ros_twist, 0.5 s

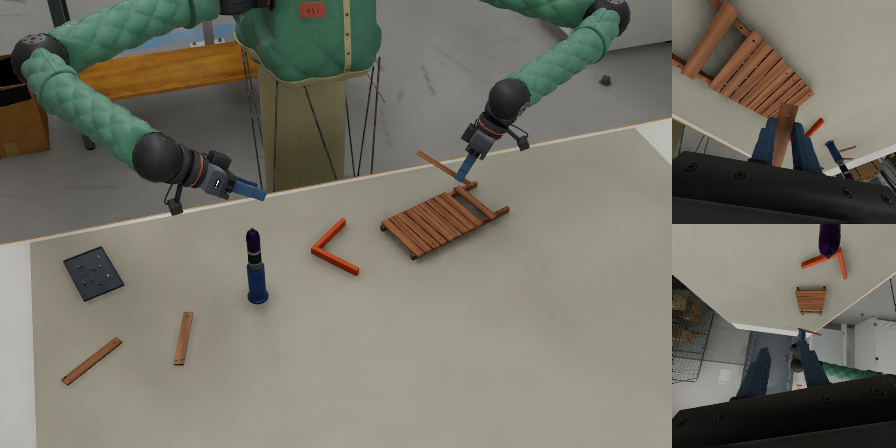R 810 -347 351, 0 82 -57, -93 -20 -30, 36. L 689 163 180, 3 -45 -89, 76 -57 31, 20. Base. Camera 1988 -552 1357, -70 22 -68, 29 96 1

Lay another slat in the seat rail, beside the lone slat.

right_twist: {linear: {x: 0.025, y: -0.153, z: -0.184}, angular: {x: -0.70, y: -0.46, z: 0.46}}
right_gripper: {position: 0.036}
left_twist: {linear: {x: -0.047, y: 0.119, z: -0.150}, angular: {x: 0.76, y: -0.24, z: -0.85}}
left_gripper: {position: 0.016}
cmd_vel: {linear: {x: 0.000, y: 0.000}, angular: {z: 0.000}}
